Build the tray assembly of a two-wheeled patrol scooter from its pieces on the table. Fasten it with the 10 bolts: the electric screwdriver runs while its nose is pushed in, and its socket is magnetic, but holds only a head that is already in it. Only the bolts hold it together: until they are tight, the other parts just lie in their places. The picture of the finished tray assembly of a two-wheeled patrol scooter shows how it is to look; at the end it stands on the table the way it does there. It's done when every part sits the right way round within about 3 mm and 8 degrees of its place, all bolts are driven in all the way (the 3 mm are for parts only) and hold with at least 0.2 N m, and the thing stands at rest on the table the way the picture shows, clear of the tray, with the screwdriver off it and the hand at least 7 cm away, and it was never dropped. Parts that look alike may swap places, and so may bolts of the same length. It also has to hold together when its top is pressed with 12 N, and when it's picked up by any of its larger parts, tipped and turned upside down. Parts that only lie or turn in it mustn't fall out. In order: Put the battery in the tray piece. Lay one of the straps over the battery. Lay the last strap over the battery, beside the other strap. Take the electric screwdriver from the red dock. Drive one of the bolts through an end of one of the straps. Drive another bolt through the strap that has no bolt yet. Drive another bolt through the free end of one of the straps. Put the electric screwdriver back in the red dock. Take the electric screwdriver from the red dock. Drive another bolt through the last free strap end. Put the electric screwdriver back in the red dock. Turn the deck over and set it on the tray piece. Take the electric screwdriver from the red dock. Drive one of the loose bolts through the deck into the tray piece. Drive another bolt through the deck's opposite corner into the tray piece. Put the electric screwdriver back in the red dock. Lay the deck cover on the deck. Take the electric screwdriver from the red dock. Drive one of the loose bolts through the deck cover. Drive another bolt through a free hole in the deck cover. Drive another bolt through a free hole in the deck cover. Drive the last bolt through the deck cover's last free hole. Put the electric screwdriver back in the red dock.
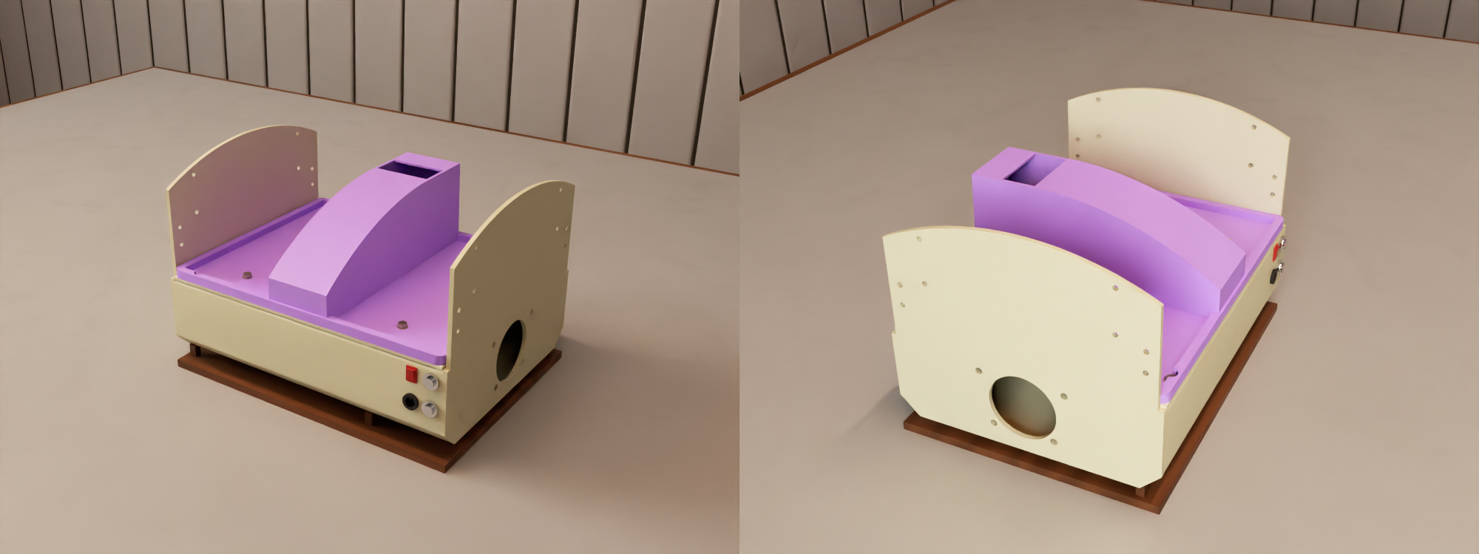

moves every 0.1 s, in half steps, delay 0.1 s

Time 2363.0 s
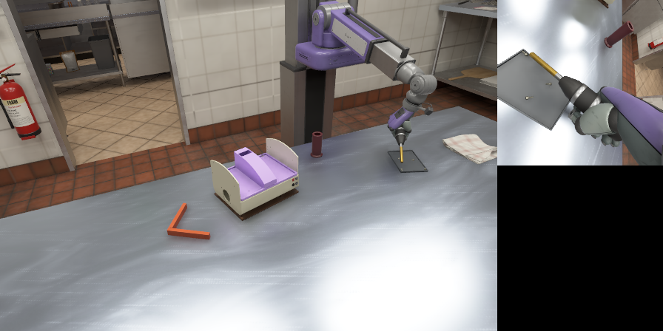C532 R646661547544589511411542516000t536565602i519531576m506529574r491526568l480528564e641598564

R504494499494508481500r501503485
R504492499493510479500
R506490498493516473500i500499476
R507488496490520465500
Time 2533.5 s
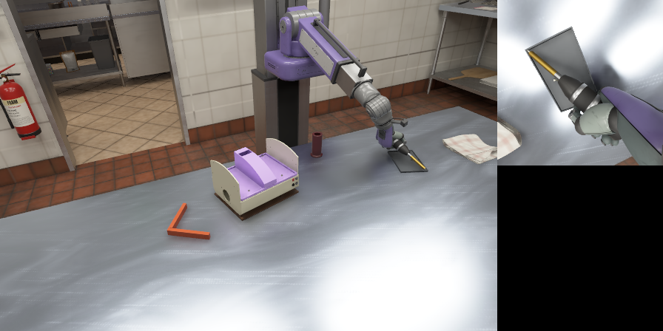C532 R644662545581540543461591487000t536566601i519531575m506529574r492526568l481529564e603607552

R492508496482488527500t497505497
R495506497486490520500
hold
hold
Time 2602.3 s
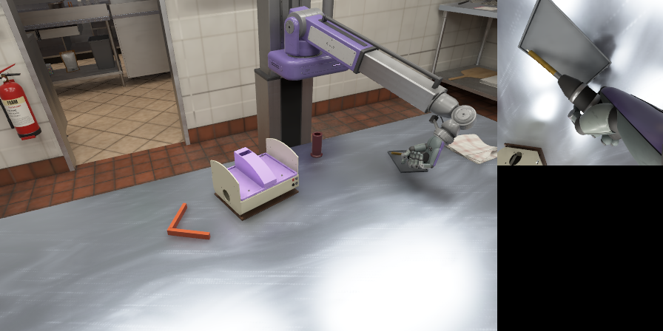C532 R625655500401515495516597483000t537565602i519531575m506529574r492526568l481529564e656613522

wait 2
R498494501
R498490501
R496484501
R494480500499500498500
R489476498t497505497i501500481
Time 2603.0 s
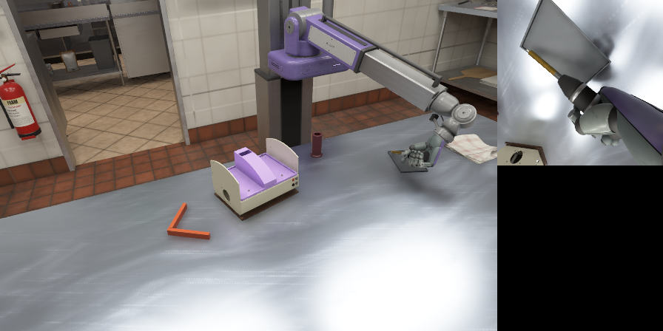C532 R625653500401515495516597483000t537565602i519531575m506529574r492526568l481529564e655611523

R484476495497500497500m499499498
R479476494495500497500
R477480493493500498500
R476482491493500498500
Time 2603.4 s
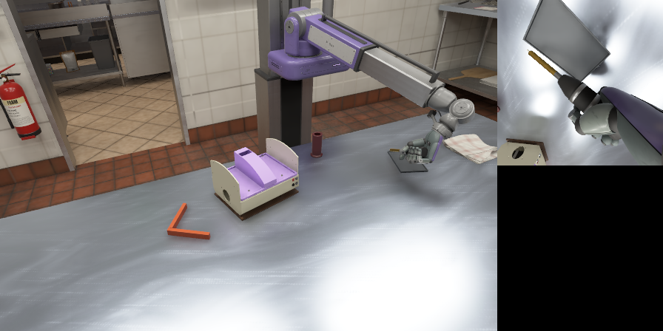C532 R621649499401516495517596479000t536566601i519531575m505529574r492526568l481529564e652607523

R474482492493498498500
R468478492492498496500
R458472489490500495500m501500498
R444462483484500495500
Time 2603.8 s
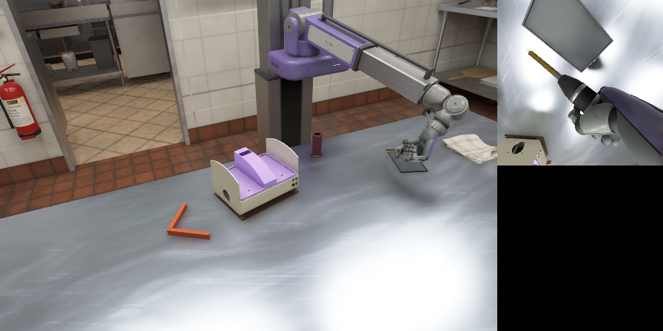C532 R615645497402517493518595473000t536566601i519531575m505529574r492526568l481529564e646603523

R430454480479500494500
R416448478475498494500
R405444475473498494500
R401442475472498493500
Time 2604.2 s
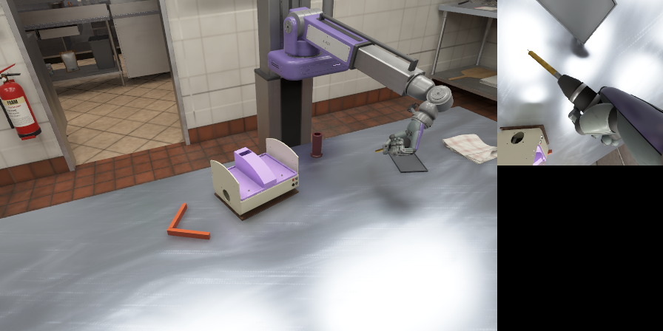C532 R599636492402519490521588458000t536566601i519531575m506529574r492526568l481529564e630595526

R399442475472498493500t498504498
R397444476470498493500
R397444476470500493500i500500481
R396446478470500493500
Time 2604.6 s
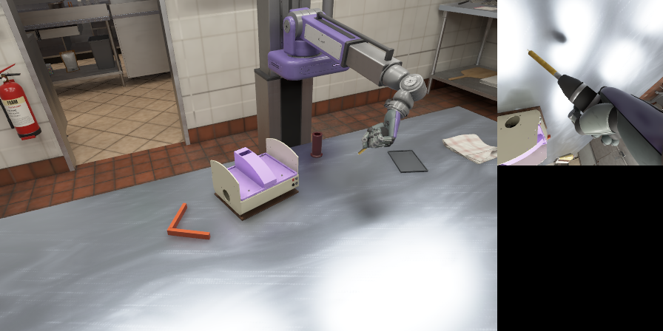C532 R579625486403521486525577441000t536565602i519531575m506529574r492526568l481529564e611587529

R396448480470498493500
R396448480468498494500
R394450481468498494500m499500498
R400456485471498495500
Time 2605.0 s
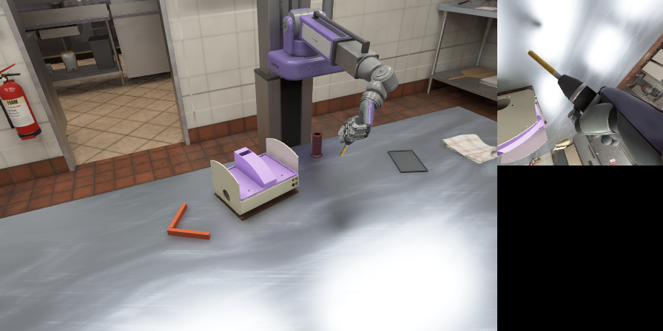C532 R558616482404522481529562427000t536565602i519531575m506529574r492526568l481529564e592581533

R407460487473498494500
R429468490479498494500
R451478493486498496500m500501498
R476488498i501500481
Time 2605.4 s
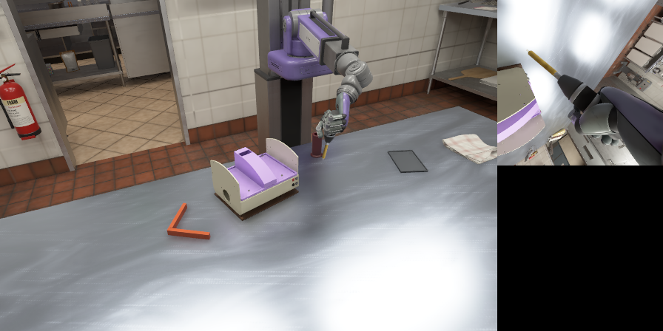C532 R544609480405521477531549419000t536565602i519531575m505529574r492526568l481529564e579579536

R490494501497500499500
Rm501500498
hold
R500498500500500500500
hold
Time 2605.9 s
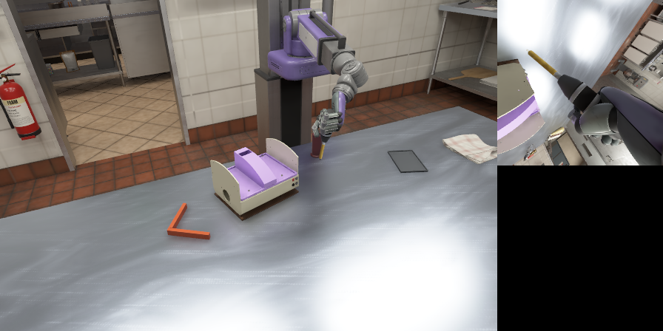C532 R542609480405521477531548418000t536565602i519531575m506529574r492526568l481529564e578579536

hold
Rl504502498
Rt498505497
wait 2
Rm500499498
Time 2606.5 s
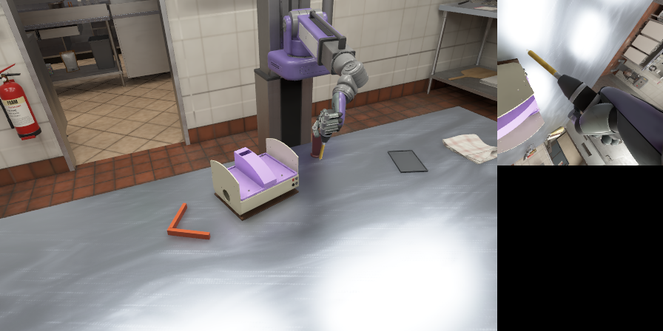C532 R543609479405521477531548418000t536565602i519531575m506529574r492526568l481529565e578579536

B494498500
Rl504501498 B482493500
B468487500
B457482500
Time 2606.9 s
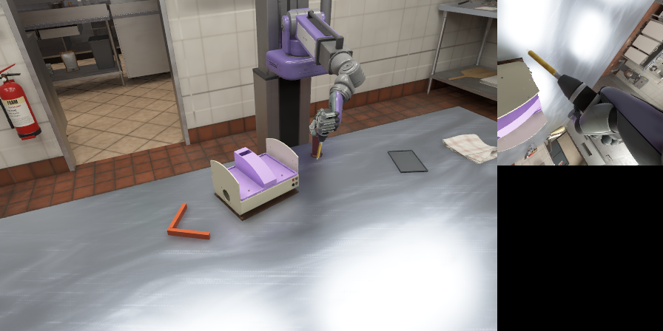C532 R538609485405520477531548418000t536565602i519531575m506529574r492526568l481529565e572579543

R495496504 B452480500
B451480500
B455482500
B463485500
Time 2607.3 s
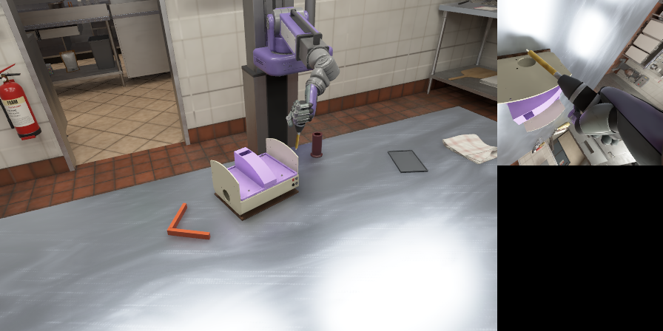C532 R522609502405521477531548418000t536565602i519531575m506529574r492526568l481529565e557579559

Rm500500498 B474489500
hold
hold
hold
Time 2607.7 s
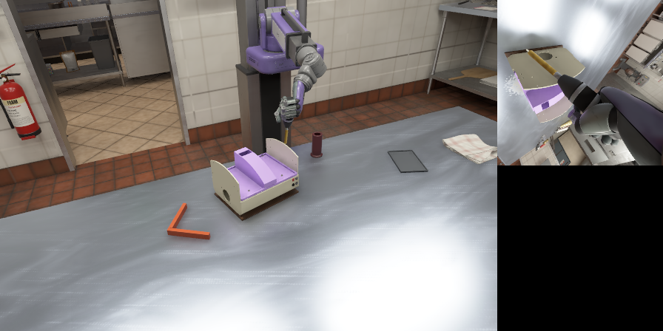C532 R517609507405521476531548418000t536565602i519531575m506529574r492526568l481529565e552579564

hold
hold
hold
hold
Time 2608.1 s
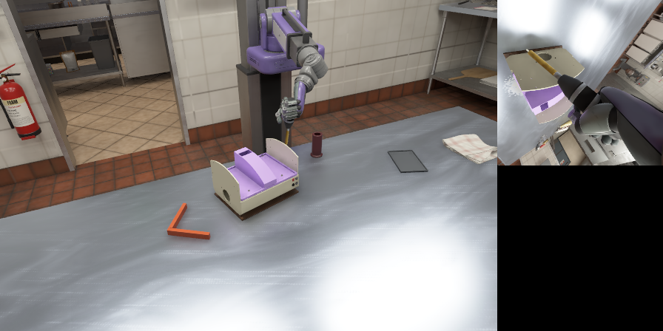C532 R517609507405521477531548418000t536565602i519531575m506529574r492526568l481529565e552579564

hold
hold
hold
Rl504500497
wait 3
Rl504501498
hold
hold
Rm500501498
hold
R498494501l504502498
R494486502499500498500
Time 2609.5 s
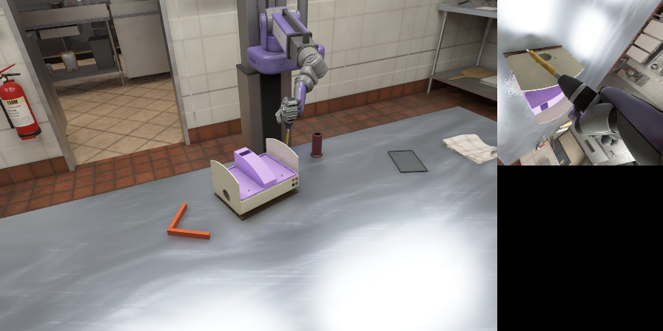C532 R517609507405521477531548418000t536565602i519531575m506529574r492526568l481529564e552579564

R487476500497500499500
R481466500495500497500
R478458497493500498500
R474452498493500498500m500500498
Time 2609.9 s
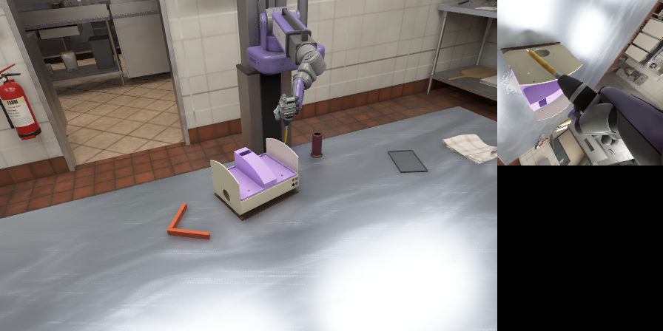C532 R515604507405521476531546417000t536565602i519531575m506529574r492526568l481529564e550575565

R474450498493500498500
R477452500493500498500
R477456500493500498500
R475462500493500498500m500499498
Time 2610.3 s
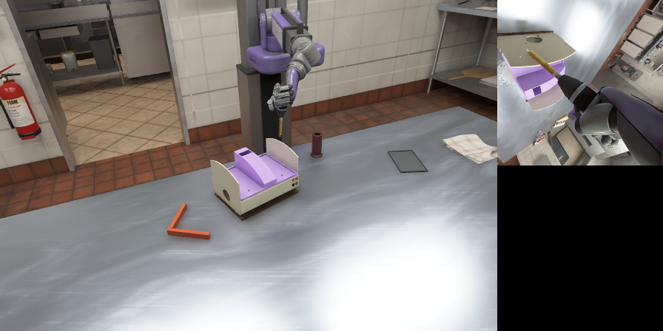C532 R510595506405520475531541415000t536565602i519531575m505529574r492526568l481529564e546568565

R472464499492500496500t497506497
R467472496490500497500
R461482496490500497500
R461496496490498497500
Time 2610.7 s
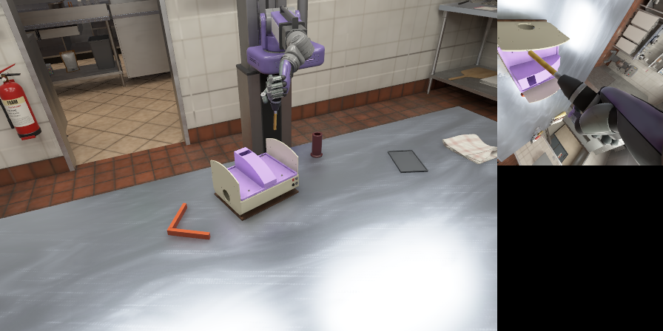C532 R504589505406520474532536412000t536565602i519531575m505529574r492526568l481529564e540565566

R463508498490498497500
R468520498490500497500r500501488
R470528500490500497500
R474534498493500498500
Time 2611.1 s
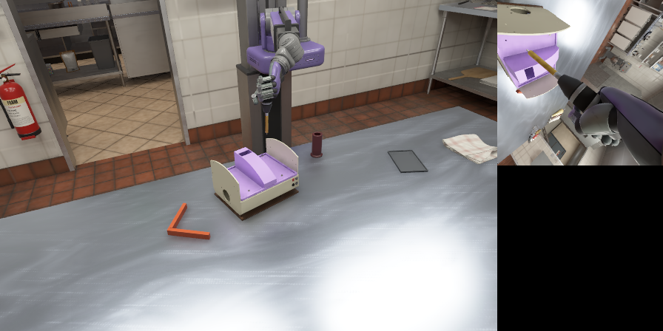C532 R497592504406520472533530410000t536565602i519531575m505529574r492526568l481529564e534570567

R477538500493500498500t498505497
R481540500495500497500i501500481
R484540501495500497500
R487540500l504501498
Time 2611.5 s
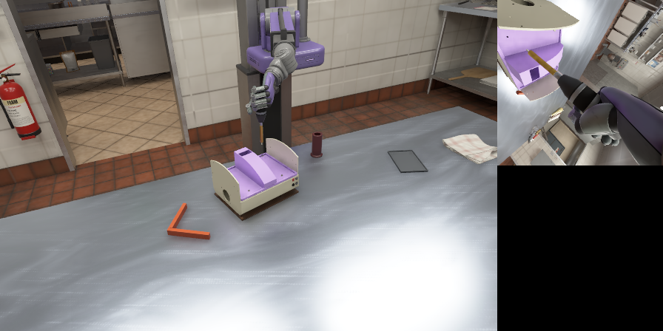C532 R492600504406519471533525409000t536565602i519531575m505529574r492526568l481529564e531578567

R492540501m500500498
R496536501499498498500
R499530503
R499522503
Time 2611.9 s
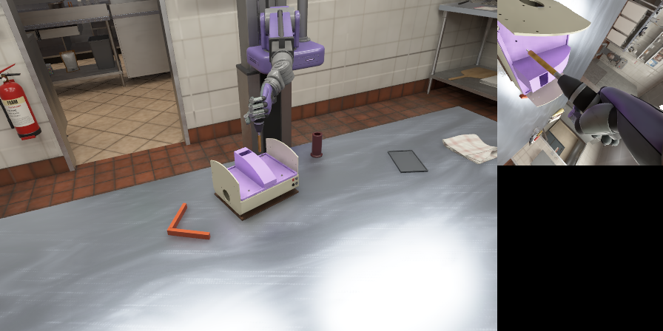C532 R491608504406519470534524409000t536565602i519531575m505529574r492526568l481529565e529584567

R499514503
Rr499501488
hold
R500498500
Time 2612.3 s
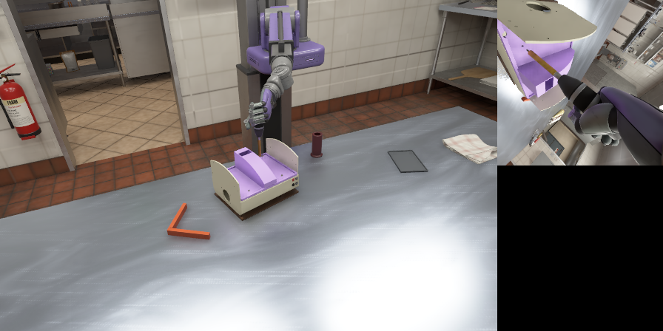C532 R491611504406519470534524409000t536565602i519531575m505529574r492526568l481529565e529586567

hold
hold
hold
hold
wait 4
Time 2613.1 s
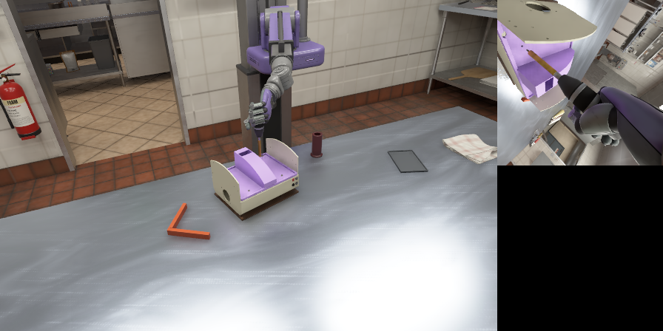C532 R491611504406519470534524409000t536565602i519531575m505529574r492526568l481529565e529586567

hold
Rm500501498
hold
hold
Rm500500498
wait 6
Rm500499498
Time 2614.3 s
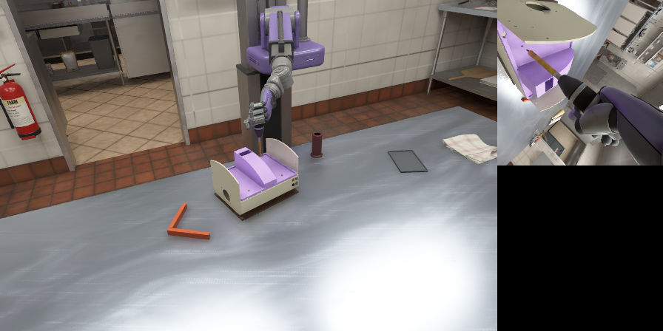C532 R491611504406519470534524409000t536565602i519531575m505529574r492526568l481529565e529586567

hold
hold
hold
hold
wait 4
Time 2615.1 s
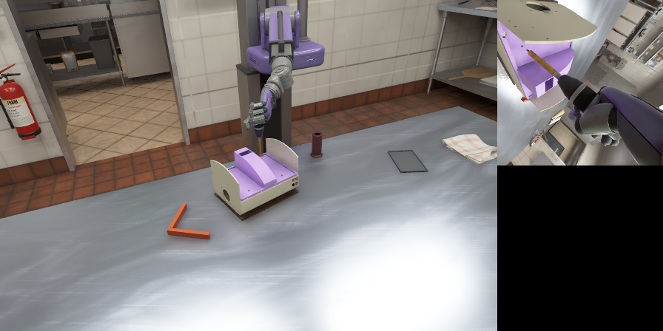C532 R491611504406519470534524409000t536565602i519531575m505529574r492526568l481529565e529586567

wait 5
Rm501500498
hold
hold
hold
Rm500500498
hold
hold
hold
Rm499500498
hold
hold
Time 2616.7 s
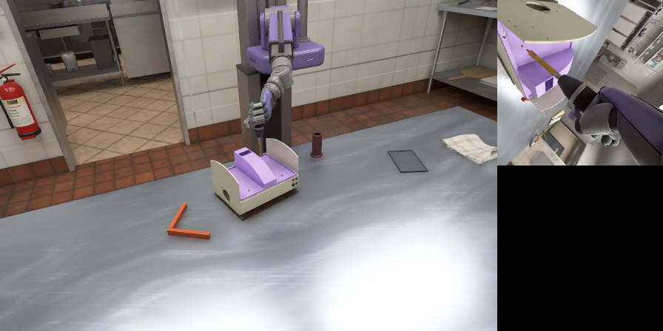C532 R491611504406519470534524409000t536565602i519531575m505529574r492526568l481529565e529586567

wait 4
Rm501501498
hold
hold
Rm500500498
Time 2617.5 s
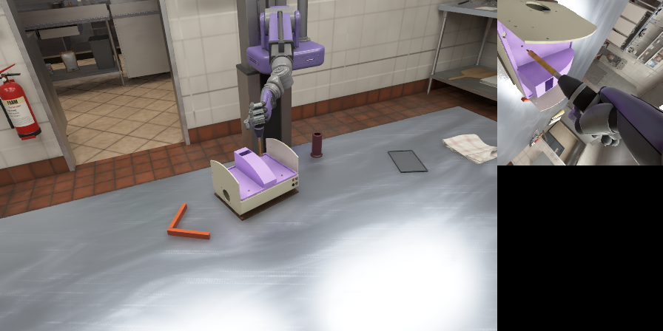C532 R491611504406519470534524409000t536565602i519531575m506529574r492526568l481529565e529586567

hold
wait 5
Rm500499498
hold
hold
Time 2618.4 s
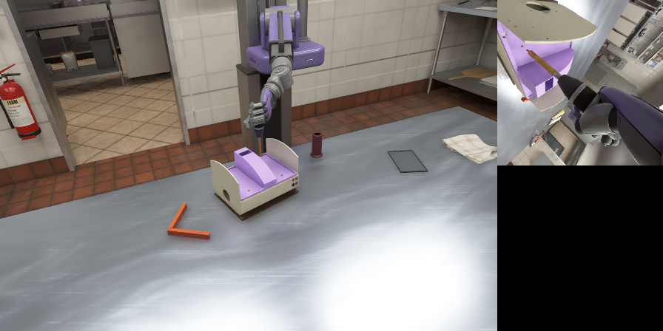C532 R491611504406519470534524409000t536565602i519531575m506529574r492526568l481529565e529586567

Ri500500481
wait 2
R499498504
R499502504
R499504504l504501497
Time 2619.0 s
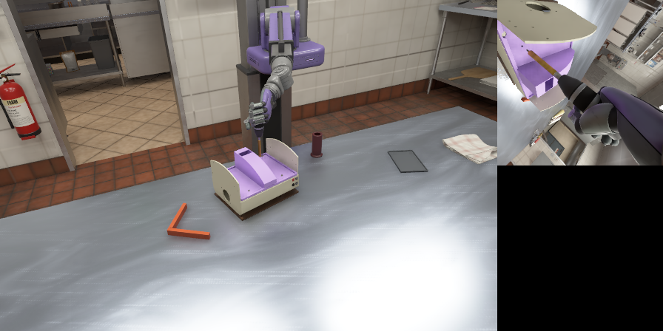C532 R491611504406519470534524409000t536565602i519531575m506529574r492526568l481529565e529586567

R499506503
R499506503m500500498r499502489
R499506503
R501506502i501500481
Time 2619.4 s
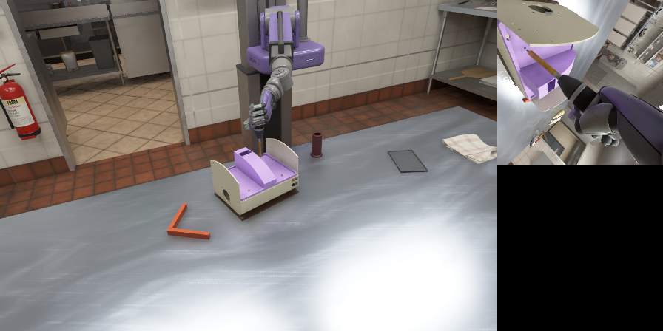C532 R491613504406519470534524409000t536565602i519531575m506529574r492526568l481529564e529588567

R501506502
R501506502
R499506503
R499504503
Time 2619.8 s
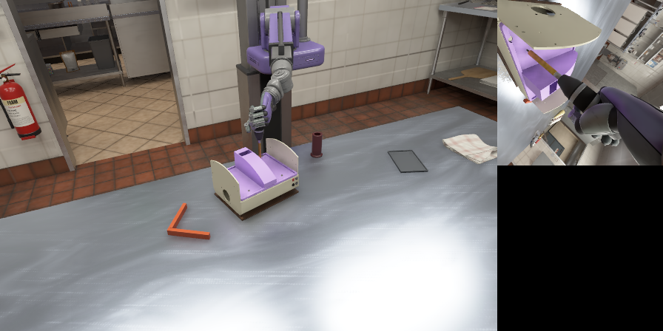C532 R491614504406519470534524409000t536565602i519531575m505529574r492526568l481529564e529589567

R499504503
hold
R501498502t498504497r499501488
hold
